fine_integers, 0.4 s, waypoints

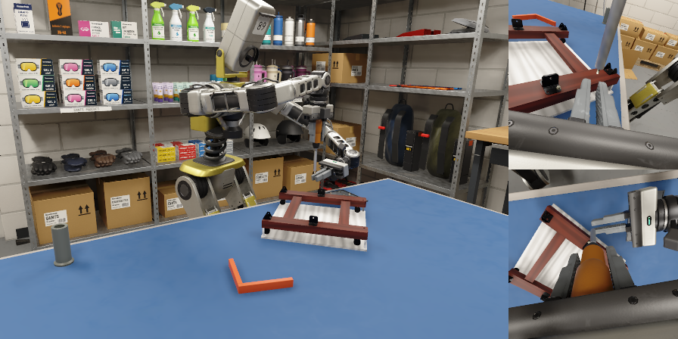R 389 63 252, 0 1 -100, 26 97 1, 35. L 391 76 101, -25 -94 -21, -97 26 0, 9. Base. Camera 1036 -1170 507, -58 77 -26, 80 60 1
38870,6344,25197,4060,31135,86,3498,39097,7557,10092,11460,-14963,9256,921,0,0,0

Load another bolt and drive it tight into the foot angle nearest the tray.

38870,6343,25367,4066,31134,85,27,39219,7854,10188,11449,-14954,9267,960,0,-1,0
